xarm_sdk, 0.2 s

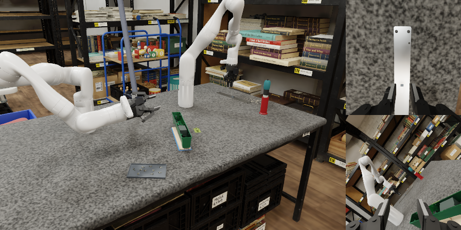R 425 -149 220, 1 100 8, 61 5 -79, 45. L 83 707 90, 0 0 -100, -2 100 0, 24. Camera 1412 -773 628, -75 55 -37, 59 81 1
right.set_servo_cartesian([424.9, -149.4, 220.3, -84.4, -37.7, -4.2])
right.set_gripper_position(443)
left.set_servo_cartesian([82.9, 707.0, 89.7, -180.0, 0.0, -178.8])
left.set_gripper_position(239)

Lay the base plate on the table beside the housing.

right.set_servo_cartesian([424.9, -149.2, 220.2, -84.4, -37.7, -4.2])
left.set_servo_cartesian([104.3, 705.8, 77.7, -179.9, -0.1, -178.8])
